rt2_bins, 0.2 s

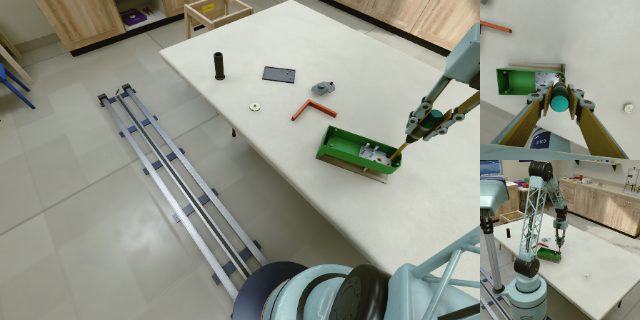R 475 -259 207, 0 0 -100, -48 -88 0, 33. Base. Head 2 57. Camera 50 213 664, 55 2 -84, 4 -100 0

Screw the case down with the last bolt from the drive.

0 128 128 127 128 128 128 255 128 128 128 128 128
